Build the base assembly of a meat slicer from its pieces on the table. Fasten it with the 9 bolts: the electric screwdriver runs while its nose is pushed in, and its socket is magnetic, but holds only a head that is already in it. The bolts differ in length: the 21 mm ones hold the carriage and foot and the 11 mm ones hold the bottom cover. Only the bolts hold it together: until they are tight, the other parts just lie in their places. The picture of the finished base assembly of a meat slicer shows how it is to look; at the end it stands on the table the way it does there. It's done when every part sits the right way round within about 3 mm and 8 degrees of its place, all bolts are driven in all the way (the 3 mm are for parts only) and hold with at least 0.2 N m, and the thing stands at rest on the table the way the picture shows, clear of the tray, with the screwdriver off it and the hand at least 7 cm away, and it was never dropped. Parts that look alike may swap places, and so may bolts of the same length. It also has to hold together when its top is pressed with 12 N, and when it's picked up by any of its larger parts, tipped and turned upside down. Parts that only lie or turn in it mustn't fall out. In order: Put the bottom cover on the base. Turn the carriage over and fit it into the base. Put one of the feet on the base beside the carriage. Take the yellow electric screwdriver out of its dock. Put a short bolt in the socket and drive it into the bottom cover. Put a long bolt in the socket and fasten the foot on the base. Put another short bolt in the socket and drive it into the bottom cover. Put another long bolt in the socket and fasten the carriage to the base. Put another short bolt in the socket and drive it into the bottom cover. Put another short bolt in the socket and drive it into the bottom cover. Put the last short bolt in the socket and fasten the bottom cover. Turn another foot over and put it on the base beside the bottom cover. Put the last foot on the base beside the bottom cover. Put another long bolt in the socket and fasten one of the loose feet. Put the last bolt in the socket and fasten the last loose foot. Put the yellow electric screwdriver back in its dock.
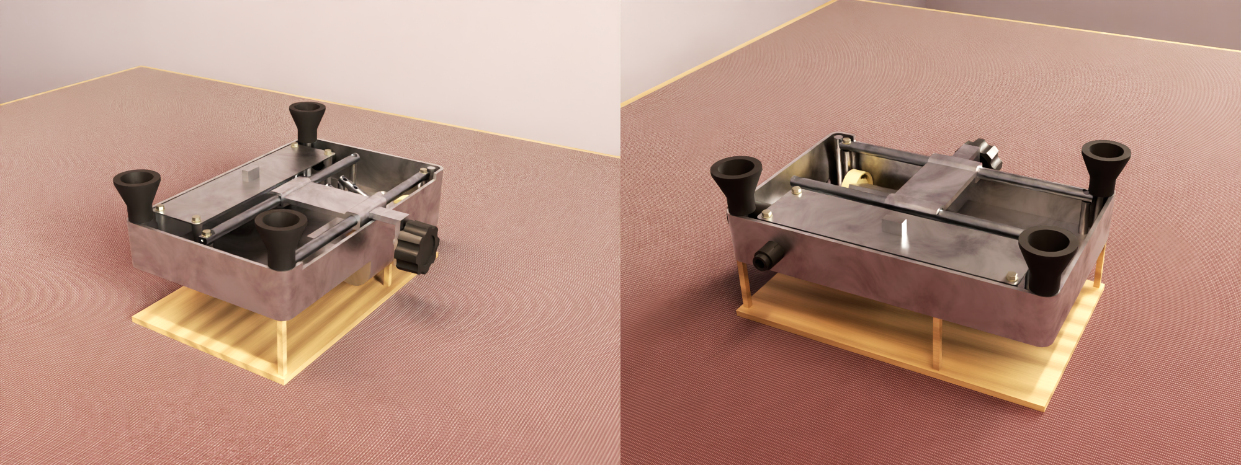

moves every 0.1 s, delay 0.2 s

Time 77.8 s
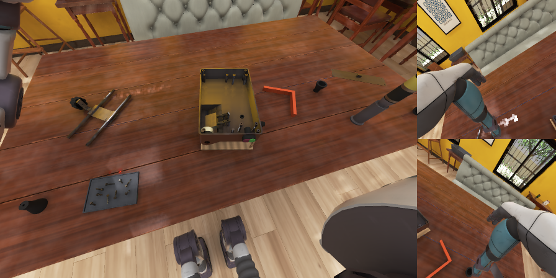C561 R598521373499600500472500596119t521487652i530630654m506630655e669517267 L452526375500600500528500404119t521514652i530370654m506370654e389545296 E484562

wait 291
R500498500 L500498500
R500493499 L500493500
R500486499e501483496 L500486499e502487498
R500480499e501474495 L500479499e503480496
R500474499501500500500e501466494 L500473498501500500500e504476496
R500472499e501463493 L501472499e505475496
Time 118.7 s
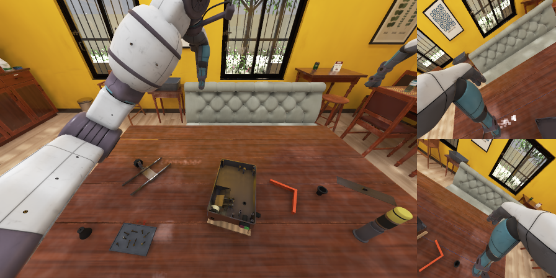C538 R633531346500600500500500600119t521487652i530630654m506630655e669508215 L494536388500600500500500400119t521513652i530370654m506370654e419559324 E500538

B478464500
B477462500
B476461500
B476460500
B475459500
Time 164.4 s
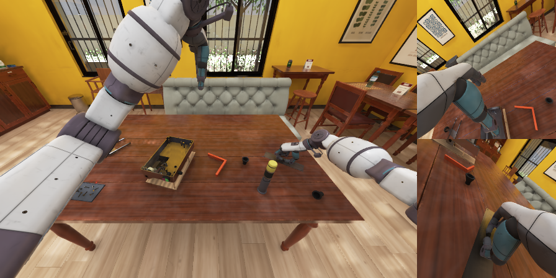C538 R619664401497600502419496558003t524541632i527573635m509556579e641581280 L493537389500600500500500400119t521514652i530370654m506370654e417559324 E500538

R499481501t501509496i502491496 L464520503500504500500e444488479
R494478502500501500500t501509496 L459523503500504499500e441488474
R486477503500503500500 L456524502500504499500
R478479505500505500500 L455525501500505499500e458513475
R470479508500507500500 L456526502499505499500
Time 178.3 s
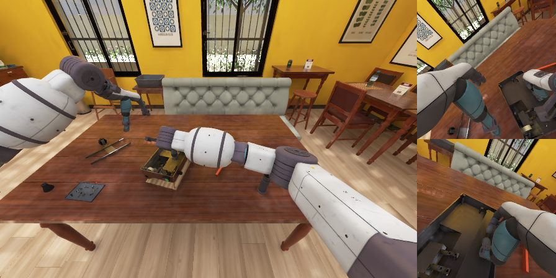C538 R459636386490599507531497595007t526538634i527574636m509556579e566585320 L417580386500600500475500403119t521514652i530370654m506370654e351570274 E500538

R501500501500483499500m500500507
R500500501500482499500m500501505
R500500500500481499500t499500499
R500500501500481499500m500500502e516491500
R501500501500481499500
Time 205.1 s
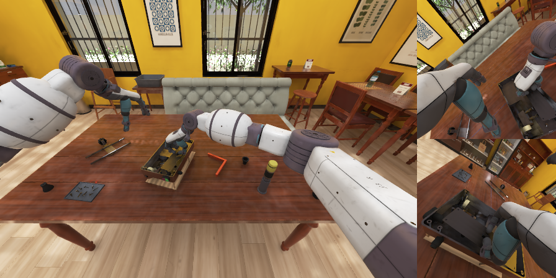C538 R456635388503600499404503527006t524539633i526577636m509554593e575571323 L417580386500600500475500403119t521514652i530370654m506370654e351570274 E500538

R504500498
R504500499
R504500499
R504500499
R504500499e504496499
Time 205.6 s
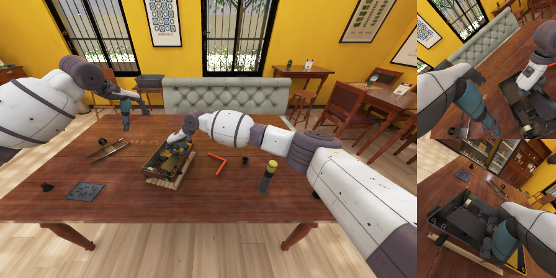C538 R458635386503600499404503527006t524539633i526577636m509554593e577571323 L417580386500600500475500403119t521514652i530370654m506370654e351570274 E500538

R504500499
R504499499
R504501498
R504501499
R504500499
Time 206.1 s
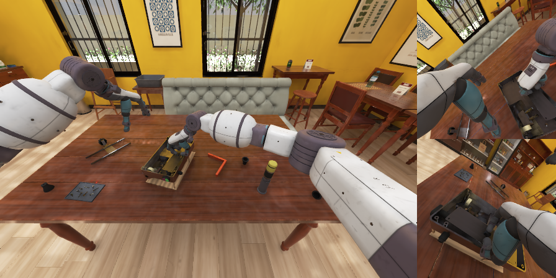C538 R460636386503600499404503527006t524539633i526577636m509554593e579570322 L417580386500600500475500403119t521514652i530370654m506370654e351571274 E500538

R505500499
hold
R503501500i501496498
R503501500i501495498
Ri501494498
hold
Ri501493497
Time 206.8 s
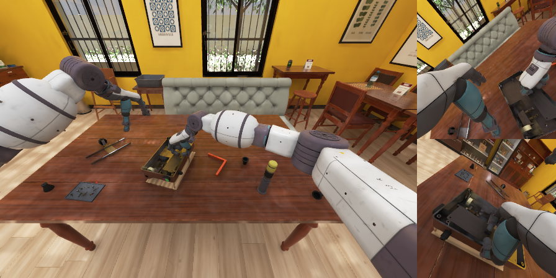C538 R461636386503600499404503527008t524539633i526581636m509554593e581571322 L417580386500600500475500403119t521514652i530370654m506370654e351570274 E500538

Ri501492497
hold
Ri502491496
Ri502490496
hold
Ri502489496
hold
Ri502489495
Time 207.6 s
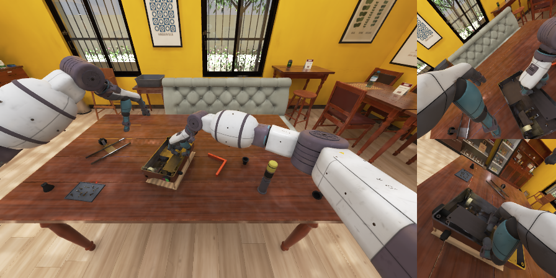C538 R461636386503600499404503527007t524539633i526580636m509554593e581570322 L417580386500600500475500403119t521514652i530370654m506370654e352570274 E500538

Ri501489495
hold
hold
hold
hold
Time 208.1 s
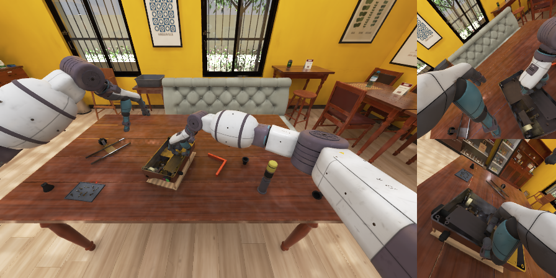C538 R461636386503600499404503527005t524540633i526576635m509554593e581570322 L417580386500600500475500403119t521514652i530370654m506370654e352570274 E500538

hold
Ri501493497
hold
hold
Ri501494497
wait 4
Ri501495497
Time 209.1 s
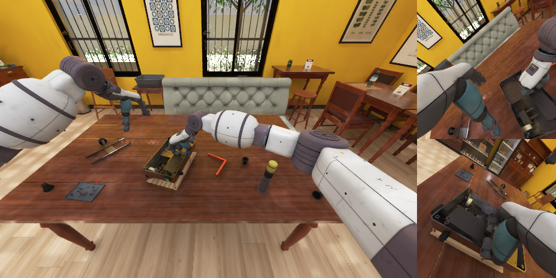C538 R461636386503600499404503527005t525540633i527576635m509554593e581571322 L417580386500600500475500403119t521514652i530370654m506370654e352570274 E500538

hold
hold
hold
hold
hold
Ri501495498
hold
Ri500496498
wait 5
Ri500496498
hold
hold
hold
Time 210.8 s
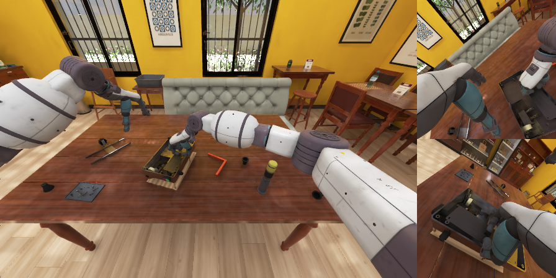C538 R462636386503600499404503527005t525540633i526577635m509554593e581571322 L417580386500600500475500403119t521514652i530370654m506370654e351570274 E500538

hold
Ri500496499
hold
R501500499
hold
R501500499
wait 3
Ri501495498
hold
hold
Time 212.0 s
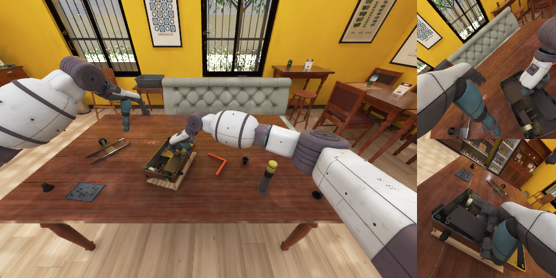C538 R462636385503600499404503527006t525539633i526577636m509554593e581571322 L417580386500600500475500403119t521514652i530370654m506370654e351570274 E500538

hold
hold
Ri501496497
hold
Ri500496497
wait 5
Ri500495498
hold
Ri500495499
hold
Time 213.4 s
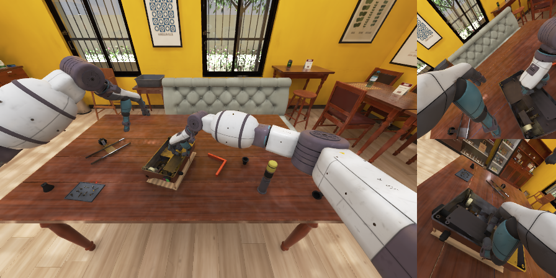C538 R462636385503600499404503527006t525539633i526577635m509554593e581571322 L417580386500600500475500403119t521514652i530370654m506370654e351570274 E500538

hold
R502500499
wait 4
Ri501495497
hold
hold
hold
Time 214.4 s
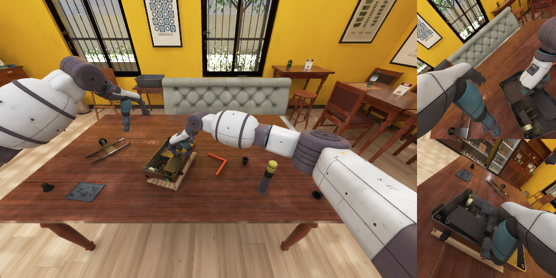C538 R462636385503600499404503527006t525539633i526577636m509554593e581571322 L417580386500600500475500403119t521514652i530370654m506370654e351570274 E500538

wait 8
Ri501495497
hold
hold
hold
hold
hold
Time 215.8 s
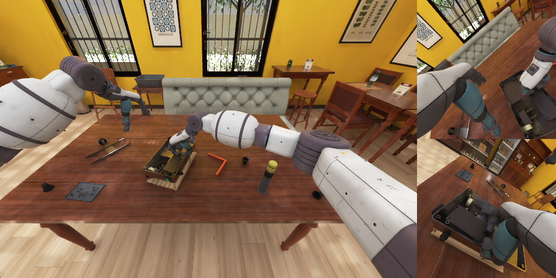C538 R462636385503600499404503527006t525539633i526577635m509554593e581571322 L417580386500600500475500403119t521514652i530370654m506370654e351570274 E500538

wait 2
R501500499
R500500499
R499500500
R498500500
R497500500
R496500501i500496499
R496500501i500498500
R496500501
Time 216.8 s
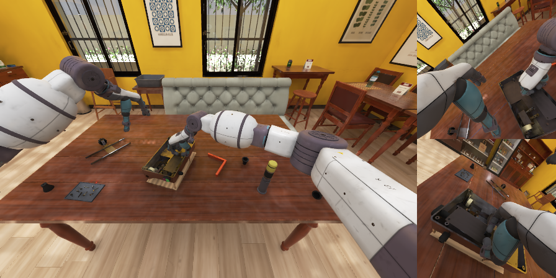C538 R460636385503600499404503527004t525539633i527574633m509554593e580571322 L417580386500600500475500403119t521514652i530370654m506370654e351570274 E500538

Ri499503501
Ri499504502
R499499500
hold
Ri500501500
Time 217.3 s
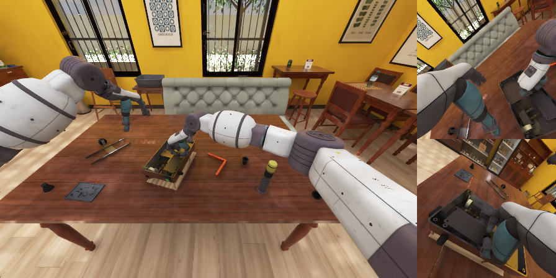C538 R459636386503600499404503527005t525540633i526576635m509554593e579571322 L417580386500600500475500403119t521514652i530370654m506370654e351570274 E500538

hold
Rt499502501i500499500
Rt500505500i501495500
Rt500505500
Rt500504500i500495500
Rt500498500i500495500
Ri501495500
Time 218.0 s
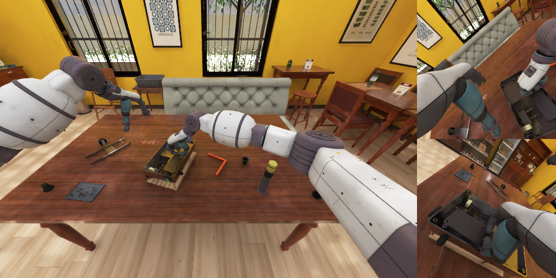C538 R459636386503600499404503527000t524543633i527573635m509554593e578571322 L417580386500600500475500403119t521514652i530370654m506370654e351571274 E500538

Ri501495500
Rt500502499i500499499
Rt500506499i500498498m500500497
R501501500t500507498i500497498m500499496
hold
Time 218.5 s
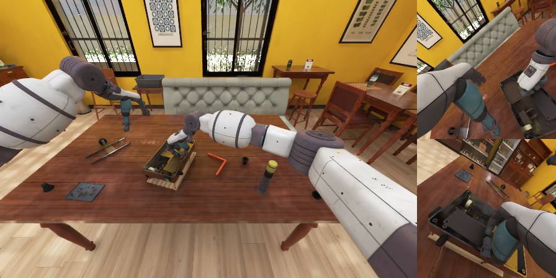C538 R459636386503600499404503527000t524542633i528567635m509554593e578571323 L417580386500600500475500403119t521514652i530370654m506370654e351570274 E500538

Rm500500496
Rm500500496
Rm500500496
Rm500500496
Rm500500496
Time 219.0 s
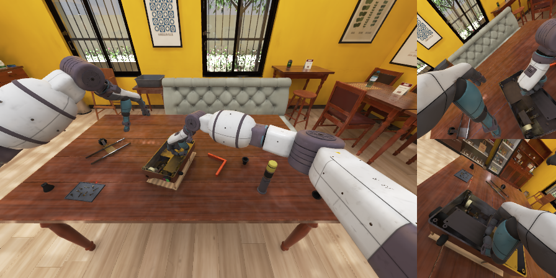C538 R459636386503600499404503527000t524544633i528567635m509554586e579571323 L417580386500600500475500403119t521514652i530370654m506370654e351571274 E500538

Rm500500496
Rm500500497
Rm500501497
R500501501
Rm500502498
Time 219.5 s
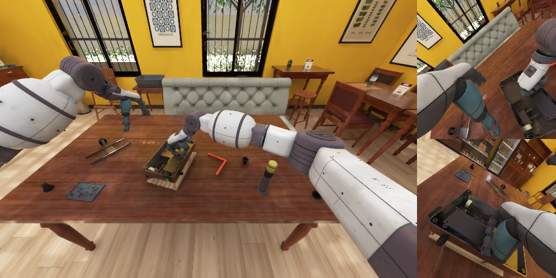C538 R459636386503600499404503527000t524544633i528567635m509554580e579571323 L417580386500600500475500403119t521514652i530370654m506370654e351571274 E500538

R501501502m500501499
hold
R501502502
Rt500502499i500499499m500500501
Rt500499500i500501500
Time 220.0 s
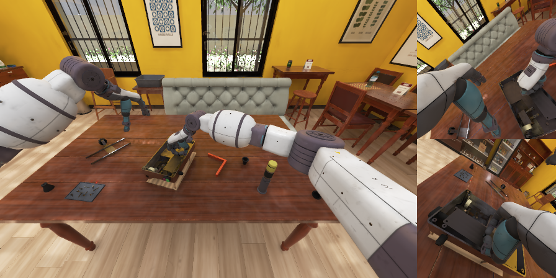C538 R459636386503600499404503527000t524545632i528567635m509556578e578571323 L417580386500600500475500403119t521514652i530370654m506370654e351571275 E500538

Ri500502500
Rt500498500m500500501
Rt500498500i500502500
Rt500498500i500502500
Rt500495500i499507500m500499504
Rt500496501m500500507
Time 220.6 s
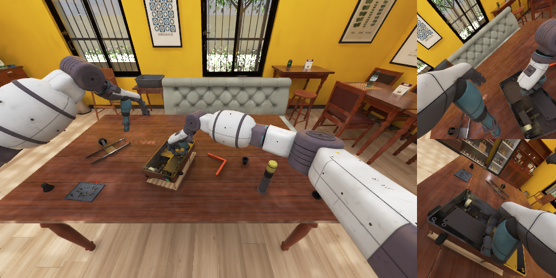C538 R459636386503600499404503527000t524543632i528569635m509556580e578571322 L417580386500600500475500403119t521514652i530370654m506370654e351570274 E500538

Ri499505500m500500507
Rt500500501m500500507
Rm500499506
hold
hold
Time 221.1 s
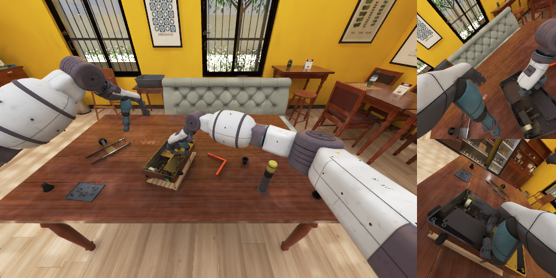C538 R459636386503600499404503527006t524539633i526576635m509555589e578571322 L417580386500600500475500403119t521514652i530370654m506370654e351570274 E500538

R501500500m499500501
R502500499
R504500499m500500501
R504500499
R504500499
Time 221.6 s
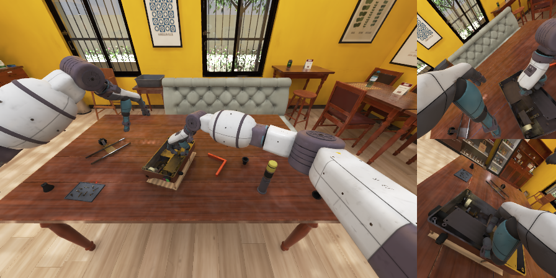C538 R460636386503600499404503527005t524540633i526576635m508554592e579571322 L417580386500600500475500403119t521514652i530370654m506370654e351570274 E500538

R504500499
R504500499
R504500498
R504500498
hold
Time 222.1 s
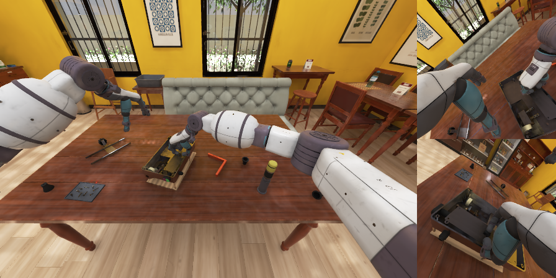C538 R462636386503600499404503527005t524540633i526577635m509555593e581571322 L417580386500600500475500403119t521514652i530370654m506370654e351570274 E500538

R502501499
hold
hold
hold
Ri500500501
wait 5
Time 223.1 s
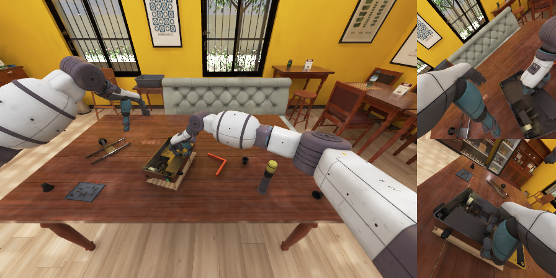C538 R463636385503600499404503527006t524540633i526577636m509555593e582571321 L417580386500600500475500403119t521514652i530370654m506370654e351570274 E500538

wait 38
R499500500
R498500500
R496500500
R496500500
R496500499
hold
R499500500
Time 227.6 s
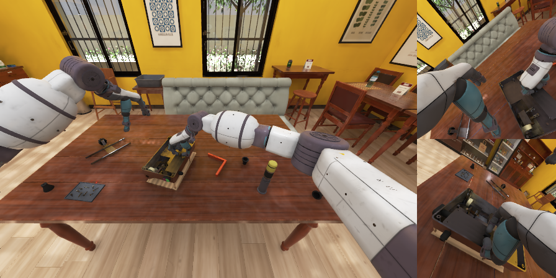C538 R461636385503600499404503527005t524540633i526577636m509555593e581571322 L417580386500600500475500403119t521514652i530370654m506370654e351570274 E500538

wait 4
Rt500503500i500497500
Rt500505500i501494500
hold
Rt500504500i501494500
Rt500503500i501494500
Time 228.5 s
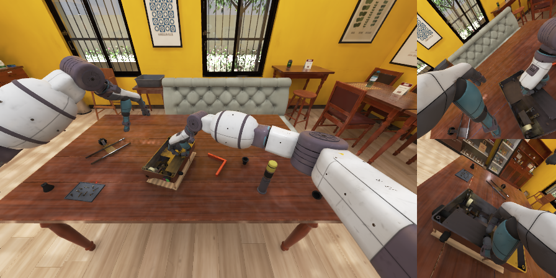C538 R461636385503600499404503527002t524542633i527574636m509555593e581571322 L417580386500600500475500403119t521514652i530370654m506370654e351571274 E500538

Rt500499499i500499499
R500501500t500502499i500497498m500500499
Rt501504498i501495497m500499496
Ri501495498
Rm500500496
